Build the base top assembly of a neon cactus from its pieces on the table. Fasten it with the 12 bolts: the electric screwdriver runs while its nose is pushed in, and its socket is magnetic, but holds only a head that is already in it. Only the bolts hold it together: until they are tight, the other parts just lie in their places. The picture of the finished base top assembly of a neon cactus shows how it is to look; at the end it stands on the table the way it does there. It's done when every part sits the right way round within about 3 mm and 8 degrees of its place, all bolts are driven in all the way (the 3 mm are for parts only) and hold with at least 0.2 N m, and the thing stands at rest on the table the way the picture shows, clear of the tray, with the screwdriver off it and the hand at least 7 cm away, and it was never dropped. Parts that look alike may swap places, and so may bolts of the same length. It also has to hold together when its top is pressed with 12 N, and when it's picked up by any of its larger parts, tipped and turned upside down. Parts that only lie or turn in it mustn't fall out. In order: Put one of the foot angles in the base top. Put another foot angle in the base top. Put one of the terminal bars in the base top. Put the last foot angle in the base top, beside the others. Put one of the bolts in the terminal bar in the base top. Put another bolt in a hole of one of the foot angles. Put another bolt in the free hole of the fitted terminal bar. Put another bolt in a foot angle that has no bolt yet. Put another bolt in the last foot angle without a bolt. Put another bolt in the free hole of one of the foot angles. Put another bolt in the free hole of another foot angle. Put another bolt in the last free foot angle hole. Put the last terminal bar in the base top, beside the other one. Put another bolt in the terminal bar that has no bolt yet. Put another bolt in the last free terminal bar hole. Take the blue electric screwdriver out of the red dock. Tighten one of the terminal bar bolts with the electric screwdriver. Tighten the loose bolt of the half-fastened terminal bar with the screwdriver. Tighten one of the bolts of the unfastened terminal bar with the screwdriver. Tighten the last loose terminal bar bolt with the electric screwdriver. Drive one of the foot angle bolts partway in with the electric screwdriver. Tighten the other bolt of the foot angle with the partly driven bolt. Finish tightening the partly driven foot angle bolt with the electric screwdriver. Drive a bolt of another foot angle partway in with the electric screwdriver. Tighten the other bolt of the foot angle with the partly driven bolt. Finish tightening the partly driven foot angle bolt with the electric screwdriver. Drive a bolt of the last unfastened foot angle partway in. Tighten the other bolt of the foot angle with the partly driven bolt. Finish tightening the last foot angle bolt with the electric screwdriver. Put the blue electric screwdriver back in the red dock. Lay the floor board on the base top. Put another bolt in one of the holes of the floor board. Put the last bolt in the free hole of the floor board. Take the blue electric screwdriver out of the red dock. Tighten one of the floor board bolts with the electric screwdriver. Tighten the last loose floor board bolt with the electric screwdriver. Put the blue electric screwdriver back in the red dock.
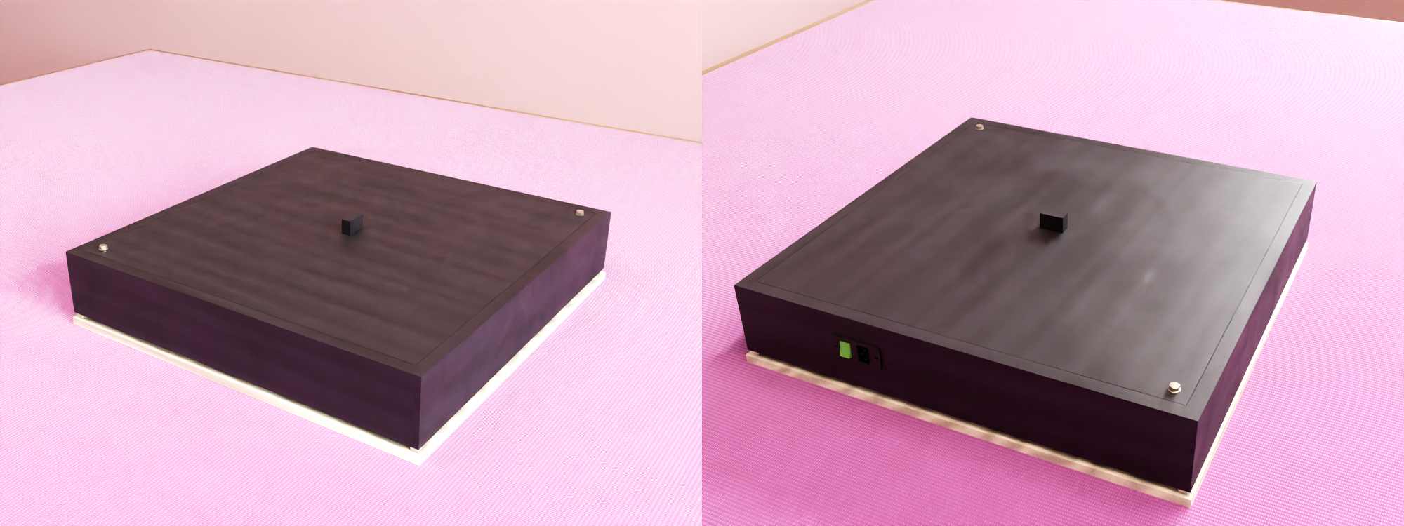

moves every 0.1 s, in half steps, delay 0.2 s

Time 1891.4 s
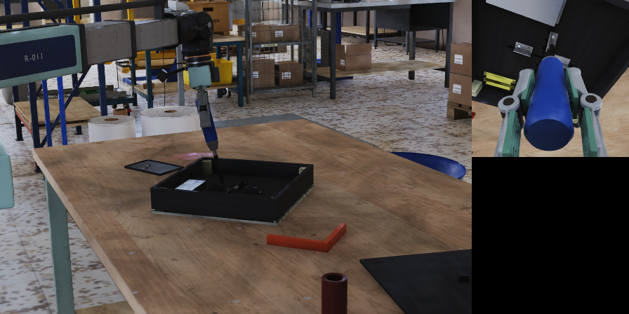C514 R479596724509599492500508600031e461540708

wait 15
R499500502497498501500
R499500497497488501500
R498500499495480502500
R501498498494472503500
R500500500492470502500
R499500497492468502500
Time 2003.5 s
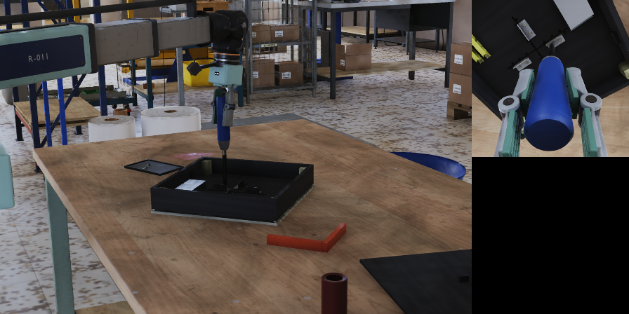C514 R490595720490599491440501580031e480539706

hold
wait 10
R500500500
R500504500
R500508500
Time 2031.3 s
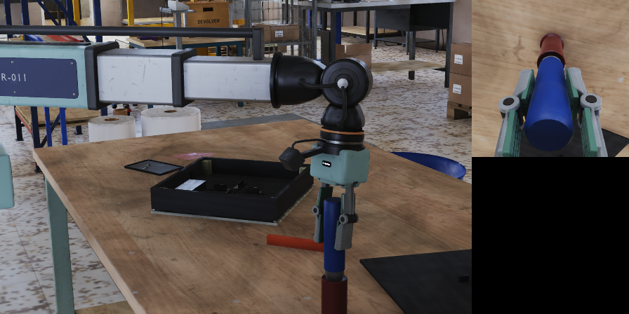C514 R534600525491599492440501580031e515544537

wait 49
R499500502
R501500503500500500525
hold
hold
hold
hold
R500494500
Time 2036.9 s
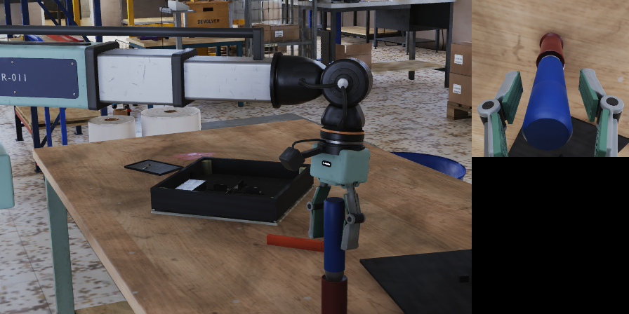C514 R534600525491599492440501580056e515544537

R500488500
R498476499
R498466499
R498448499
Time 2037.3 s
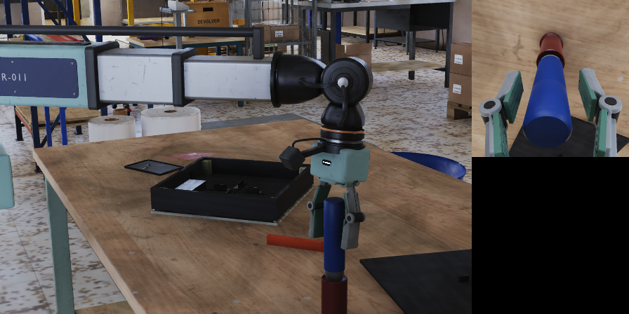C514 R534600525491599492440501580056e515543537

R500428500500500500496
R509412508500502500500
R524404518500504500486
R551426540501510498500
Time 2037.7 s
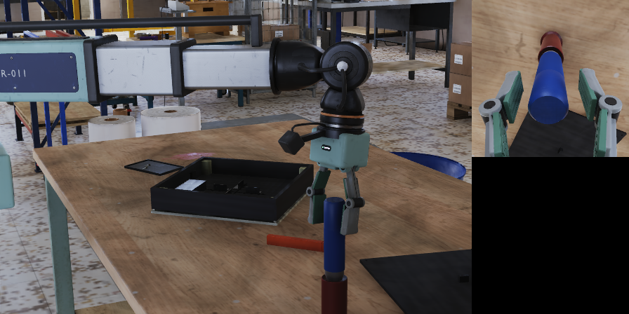C514 R534593525491599492440501580056e514537537

R579460563504516498491
R599494581505520496500
R611514593505522496495
R612526594505524496500
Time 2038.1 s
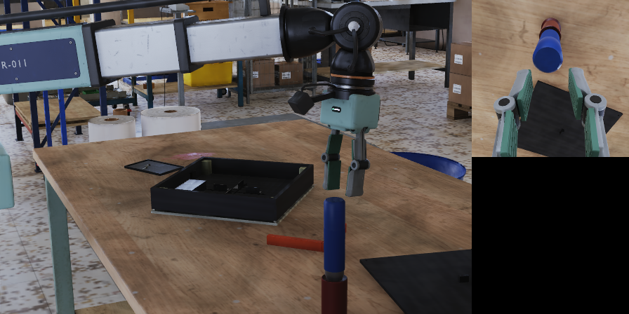C514 R539581530492599492443501582031e520527540

R611532593503524495500
R607538591503524495500
R605544591504522493500
R603550590504522493500
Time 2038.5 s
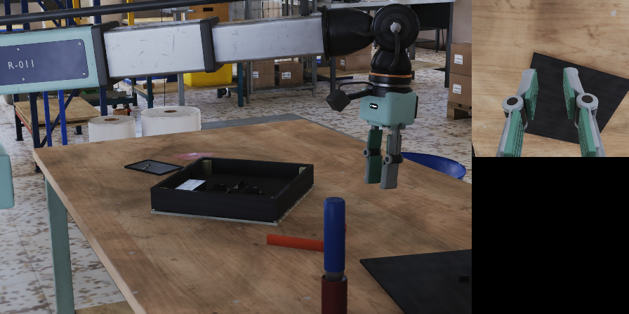C514 R556583543493600495453501588026e536529551

R600556587504522493500
R598564583504522493500
R596570582503520495500
R594580578503520495500
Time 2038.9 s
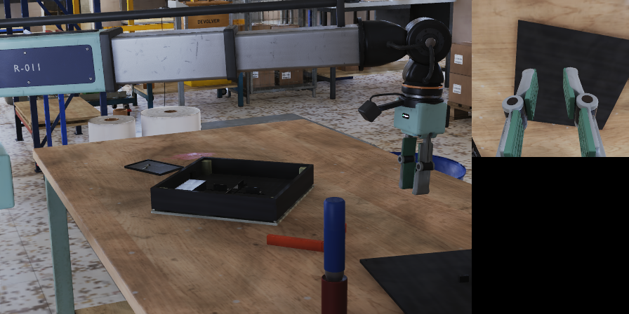C514 R572591557495600498464500593026e550535561

R590588576503518495500
R582602570503518495500
R573612562503516495500
R557616550502512497500
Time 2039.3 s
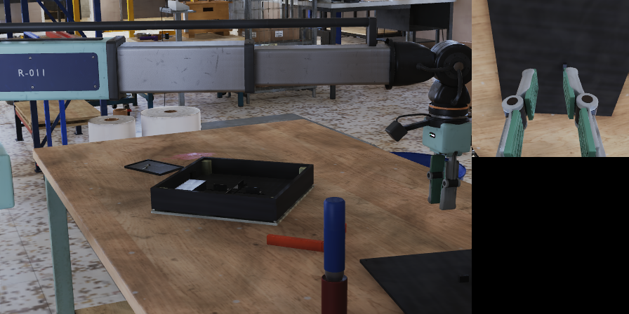C514 R586602569498600499475500597026e563545571

R541610537502508497500
R525592521
R515572511
R507552504
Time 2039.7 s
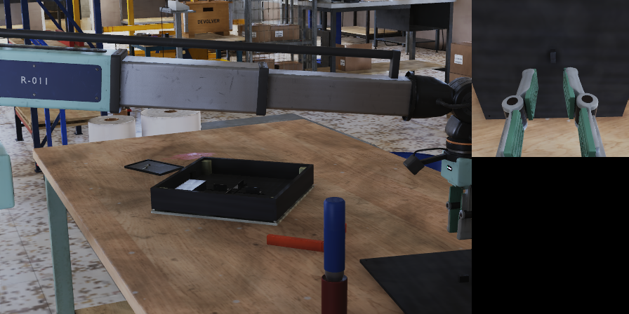C514 R596619578499600501482499598026e572560578

R503536499
R501526498
R499516497
hold
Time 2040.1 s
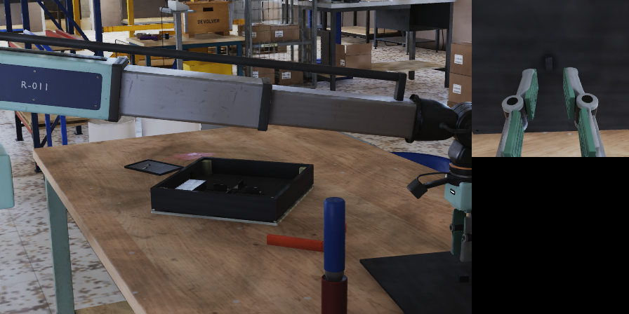C514 R598628579500600501483499598026e574569579

R498504499
hold
hold
hold
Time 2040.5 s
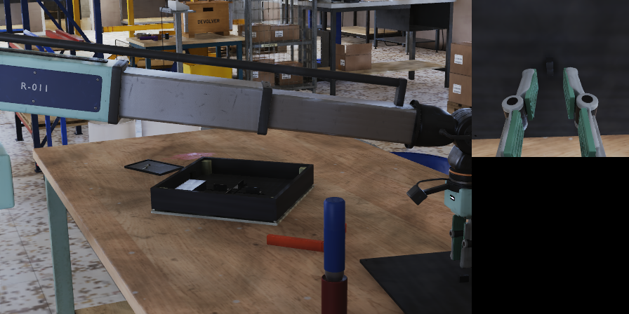C514 R598631579500600501483499598026e574571578

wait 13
R500502500
R502512501500502500500
R504524500
R504534500498502499500
R504538500
R504534500
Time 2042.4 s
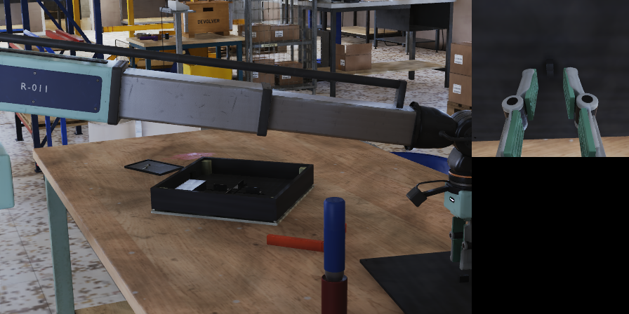C514 R598632579500600501483499599026e574572578

R502528501
R502520501
R500512500
R500508500
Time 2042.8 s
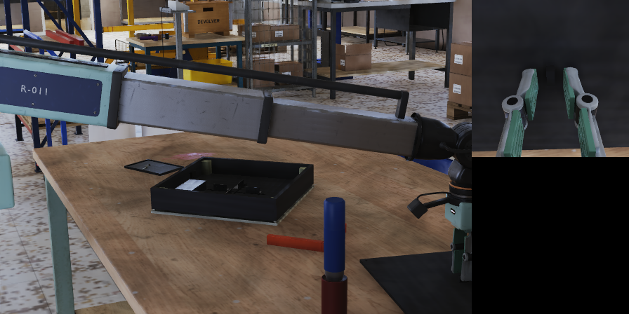C514 R599638579500600500484500599026e574577579

R500506500
hold
hold
hold
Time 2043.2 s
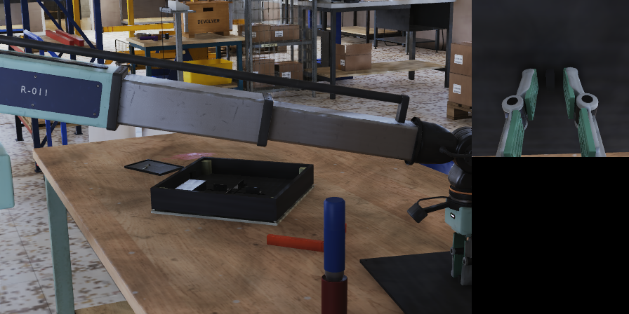C514 R599639579501600500484500599026e574578579

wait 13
R500500500500500500474
hold
hold
hold
hold
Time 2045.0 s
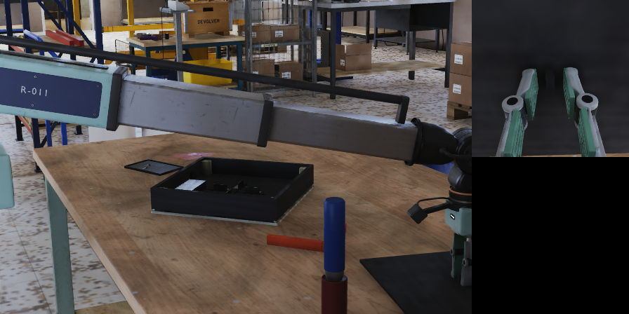C514 R599640579501600500484500599026e574578579

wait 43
R500498500
R501492498
R500484500
R496472502500498500500
R488460514500496500500
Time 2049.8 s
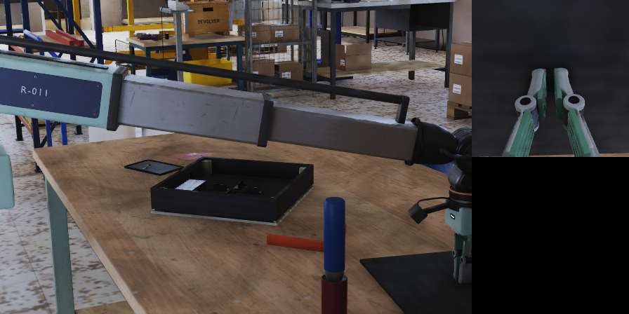C514 R599639579501600500483500599008e574578579

R476450530500492500500
R460444551500488500500
R441444572499482502500
R427448588499478502500
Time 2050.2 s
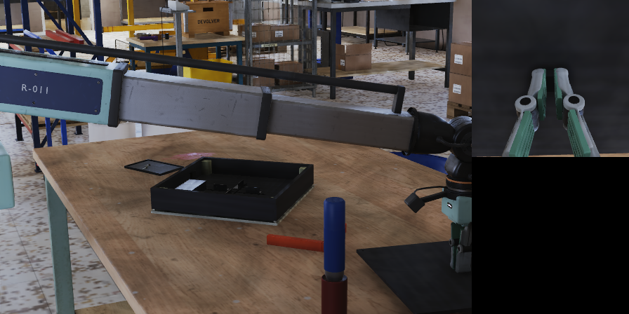C514 R597634581501600501481500598008e573574580

R420452597499474502500
R416458600499474502500
R412464602499472502500
R413468605500472500500
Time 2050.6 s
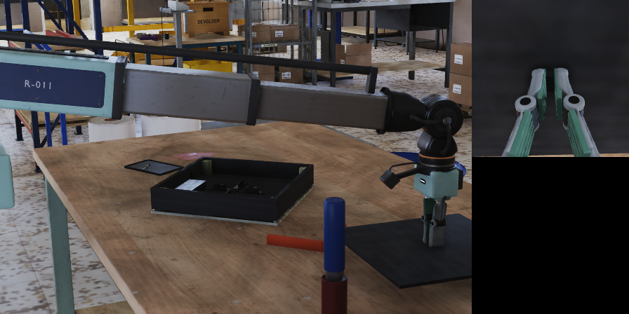C514 R588627592500600500472500596008e564567591

R413472609500472500500
R413474609498472499500
R414476607497472501500
R413476609499472502500
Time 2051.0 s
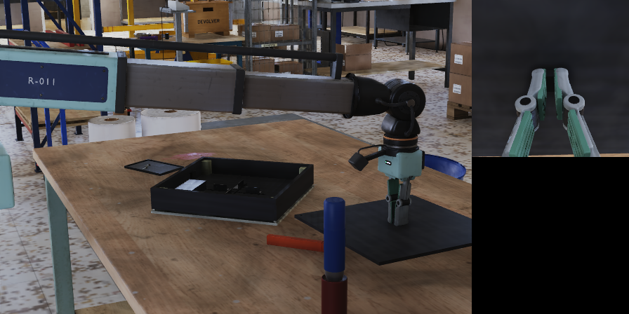C514 R573622610500600500456500590008e551562605

R415476610499472502500
R414478612499472502500
R414482612500472500500
R414486612500472500500
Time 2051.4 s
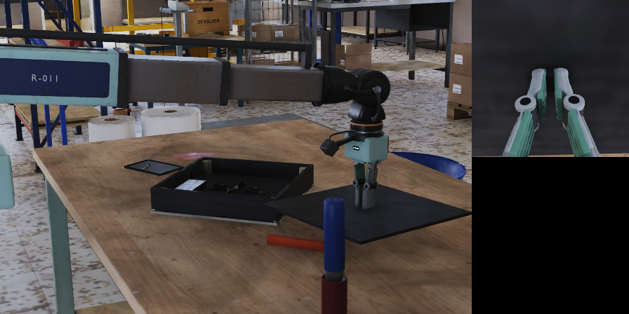C514 R560618627500600499443501582008e538559620

R412488611500472500500
R411490608499472502500
R412490607499472502500
R414490607499472502500
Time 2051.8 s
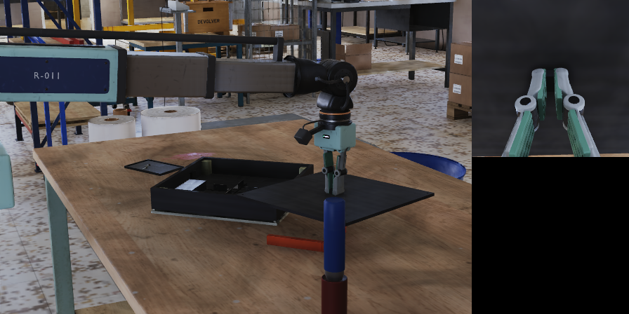C514 R547616644500600498431502573008e525557635

R414490607500472500500
R411492608498472499500
R409492605498472499500
R409492605500472500500
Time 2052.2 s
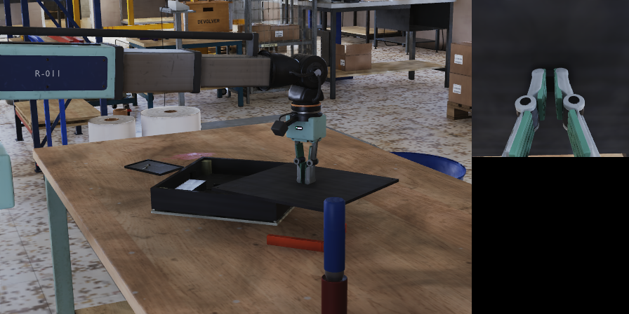C514 R534615661500600497421502562008e513556649

R410494606500472500500
R416498604499472502500
R421504598499474502500
R432506583499478502500
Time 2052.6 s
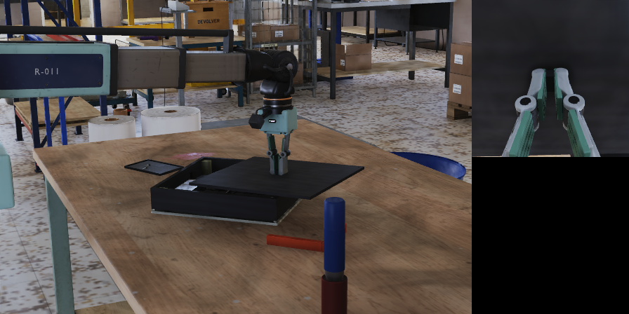C514 R520614677501600497413502549008e501555663

R447508564500484500500
R462508547500488500500
R474508529
R485508519
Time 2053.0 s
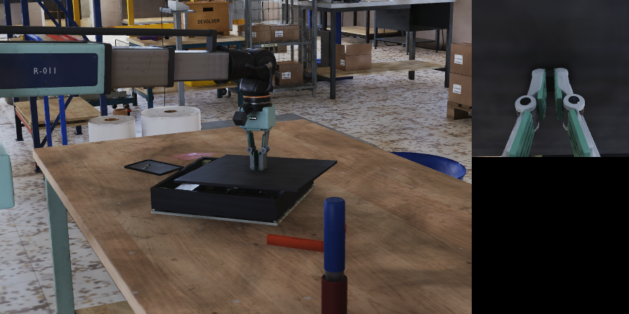C514 R511615689501600496408502539008e491556676

R493508508500498500500
R498506503
hold
hold
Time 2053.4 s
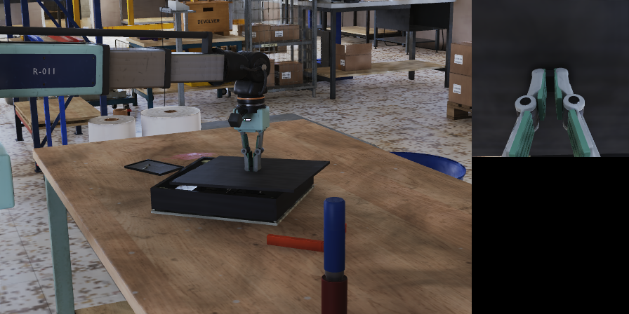C514 R508617693501600496407502537008e488557679

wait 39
R496500507501498498500
R489502515
R483506530
R478510543
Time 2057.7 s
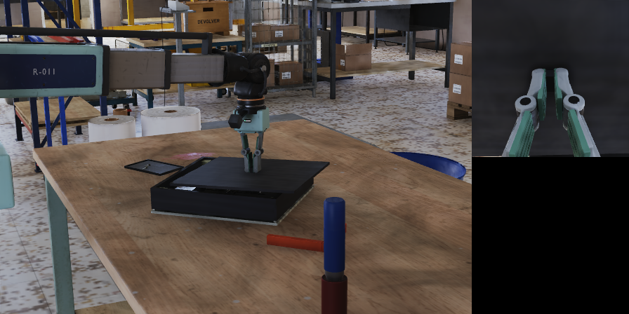C514 R507617693501600497407502536008e488558679

R475514557
R471516564
R470516566
R471516564
